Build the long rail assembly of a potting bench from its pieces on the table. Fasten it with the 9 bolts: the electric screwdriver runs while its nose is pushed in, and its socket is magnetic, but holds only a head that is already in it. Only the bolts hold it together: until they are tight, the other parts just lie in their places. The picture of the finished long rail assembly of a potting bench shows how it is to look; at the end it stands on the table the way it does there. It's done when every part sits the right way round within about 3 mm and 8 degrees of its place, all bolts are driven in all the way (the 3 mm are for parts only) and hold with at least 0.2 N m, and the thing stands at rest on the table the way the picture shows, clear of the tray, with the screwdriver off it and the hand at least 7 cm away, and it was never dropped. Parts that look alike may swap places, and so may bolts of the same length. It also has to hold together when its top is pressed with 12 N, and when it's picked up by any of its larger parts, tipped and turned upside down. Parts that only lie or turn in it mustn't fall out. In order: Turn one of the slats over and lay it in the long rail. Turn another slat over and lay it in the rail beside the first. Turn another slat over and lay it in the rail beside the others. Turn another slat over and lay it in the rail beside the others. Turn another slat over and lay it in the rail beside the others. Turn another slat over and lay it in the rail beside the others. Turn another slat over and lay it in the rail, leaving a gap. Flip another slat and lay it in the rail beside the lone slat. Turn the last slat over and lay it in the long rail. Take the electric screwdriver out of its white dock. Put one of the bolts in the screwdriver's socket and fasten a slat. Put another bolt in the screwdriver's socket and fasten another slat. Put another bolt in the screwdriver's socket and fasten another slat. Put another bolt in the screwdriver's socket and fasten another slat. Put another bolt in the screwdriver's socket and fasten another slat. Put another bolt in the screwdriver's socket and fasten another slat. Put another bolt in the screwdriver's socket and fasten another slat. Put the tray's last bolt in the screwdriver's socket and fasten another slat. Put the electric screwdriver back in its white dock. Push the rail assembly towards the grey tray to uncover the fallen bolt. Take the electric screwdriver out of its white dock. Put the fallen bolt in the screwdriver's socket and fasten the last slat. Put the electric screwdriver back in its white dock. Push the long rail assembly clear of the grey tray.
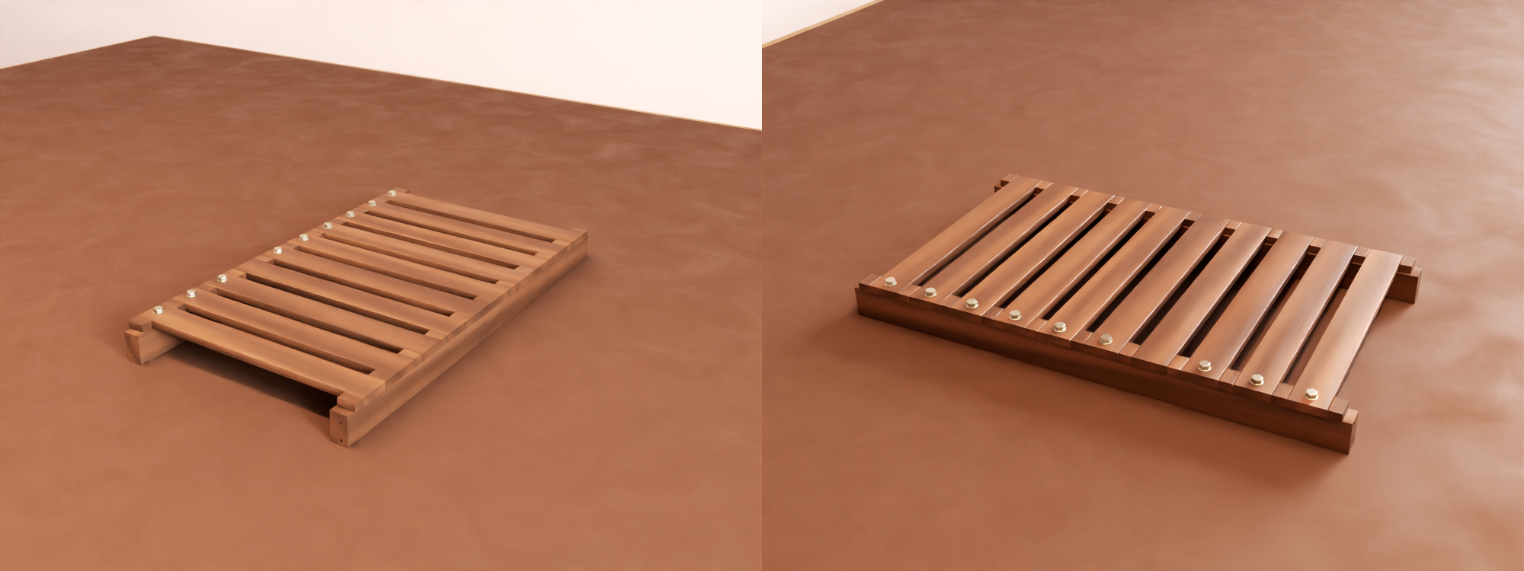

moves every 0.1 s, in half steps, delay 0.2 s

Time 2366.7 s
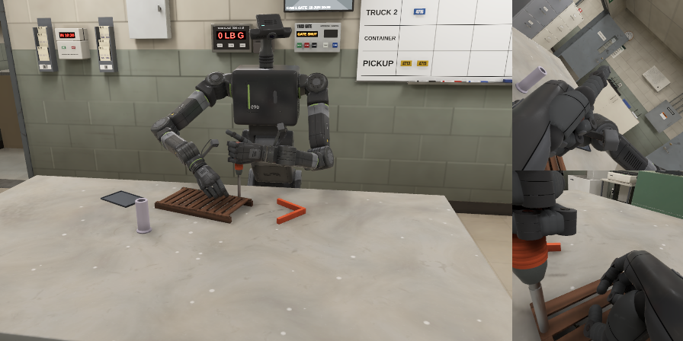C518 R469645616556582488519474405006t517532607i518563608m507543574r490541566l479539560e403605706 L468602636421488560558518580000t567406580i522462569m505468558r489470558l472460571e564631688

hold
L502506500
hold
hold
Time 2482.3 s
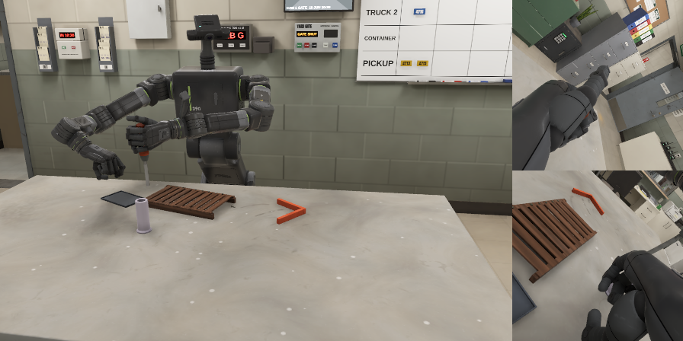C518 R369626606524597491596475486013t517527606i517566607m506543574r490540566l479539559e342587687 L397574572401488511512490599000t567406579i522453578m505458574r488458574l470446578e501578650

R533534528501464508500t501512496i502489495m500500497r500500497 L538490482529496509500m500500495
R535536528501464508500t501509497i501492497m500500497r500500497l501501498 L536492482529496507500i500501496r500500497
R533532528499464508500t500502501i500498502m500500497l501501498 L536486482529498509500r500500497
R531534528499464508500t499491505i498507506m500500505r500500505l500500504 L536490484529498509500l501501499e508494501
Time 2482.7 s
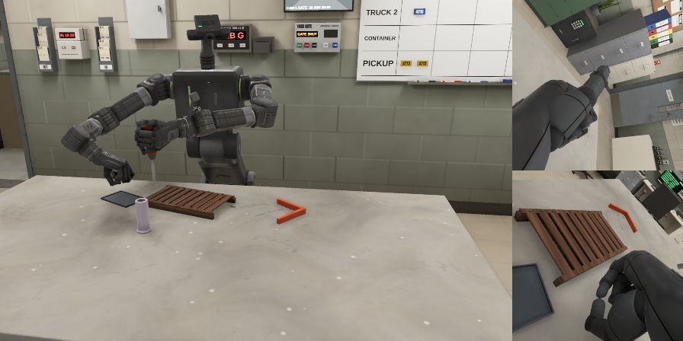C518 R376634610520598497597480512000t518540602i520554602m506544570r490540562l479539556e347588684 L404572568402479505511470595000t567406579i522453577m505458573r488459573l470447578e505575649

R531534528501464508500t499492504m500500503r500500503l500500502 L534492486527498509500
R531534526501466508500t500496503i499505503r500500502l500500502 L534490486527496507500r500500497
R527528523499470506500t500499501m500500502r500500502l500500502 L530490487523498507500m500500495l500501499
R522520519500476504500l500500502 L521492492515498506500
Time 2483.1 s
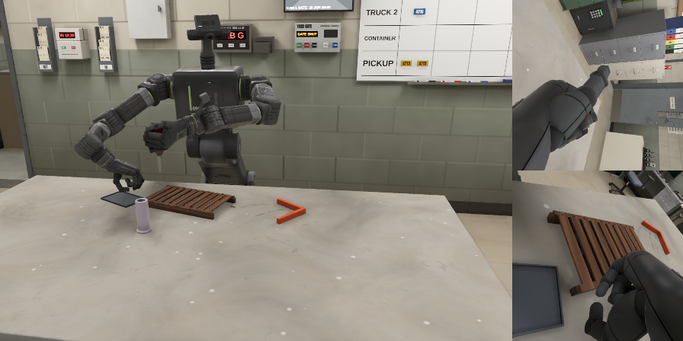C518 R383641614515599501592486537002t517534606i518559608m507543572r490540564l479540558e353590681 L411570564404471499513452587000t567406579i522454577m505459573r488459573l471447577e508572649

R511510513500486504500l500499501 L510496497510500503500r500500497
R505502507 L504496500l500501499
R502498504500500500500
Lr500500497
